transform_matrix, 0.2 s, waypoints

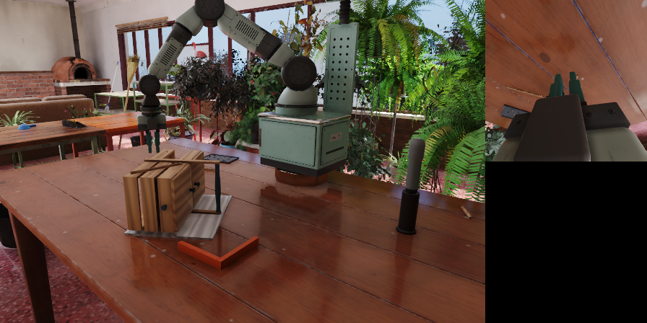R 383 -370 881, 0 0 -100, 85 -52 0, 15. Camera 1039 683 1165, -70 -66 -27, -68 73 -1
matrix: 0.523 0.853 0.000 0.383 0.853 -0.523 -0.002 -0.370 -0.002 0.001 -1.000 0.881; gripper: 0.015

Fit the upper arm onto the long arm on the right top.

matrix: 0.656 0.755 0.000 0.369 0.755 -0.656 -0.002 -0.398 -0.002 0.001 -1.000 0.862
